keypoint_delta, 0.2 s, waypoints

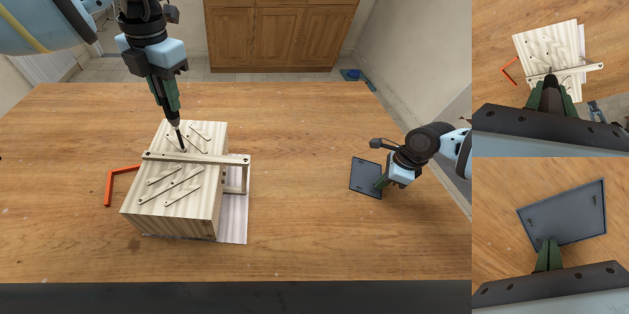R 457 545 321, 0 100 -1, 49 1 87, 2. L -142 250 347, 0 100 -1, 86 0 -50, 29. Base. Camera 571, 0 78 62, 100 0 0

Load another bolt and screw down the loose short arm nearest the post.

R500500500502500504498500496 L500501499475500515525500485
